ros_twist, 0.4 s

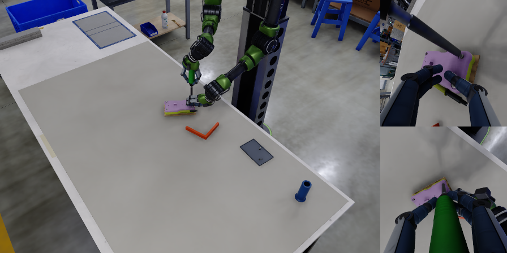R 426 17 942, -2 1 -100, -57 82 2, 16, tips 0 -17 146, 12 16 146, -12 17 146. L 463 51 822, 40 -73 -56, -67 19 -72, 2, tips 0 9 145, 12 -10 146, -12 -10 146. Base. Camera 1246 1074 1995, -42 -55 -73, -79 61 0

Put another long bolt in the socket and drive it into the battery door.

right_twist: {linear: {x: 0.003, y: 0.000, z: 0.020}, angular: {x: 0.00, y: 0.00, z: 0.00}}
right_gripper: {position: 0.001}
right_thumb: {thumb_x: 0.000, thumb_y: 0.000, thumb_z: 0.000}
right_index: {index_x: 0.000, index_y: 0.000, index_z: 0.000}
right_middle: {middle_x: 0.000, middle_y: 0.000, middle_z: 0.000}
left_twist: {linear: {x: 0.001, y: -0.001, z: 0.036}, angular: {x: 0.00, y: 0.00, z: 0.00}}
left_gripper: {position: 0.011}
left_thumb: {thumb_x: 0.000, thumb_y: 0.000, thumb_z: 0.000}
left_index: {index_x: 0.000, index_y: 0.000, index_z: 0.000}
left_middle: {middle_x: 0.000, middle_y: 0.000, middle_z: 0.000}
cmd_vel: {linear: {x: 0.000, y: 0.000}, angular: {z: 0.000}}
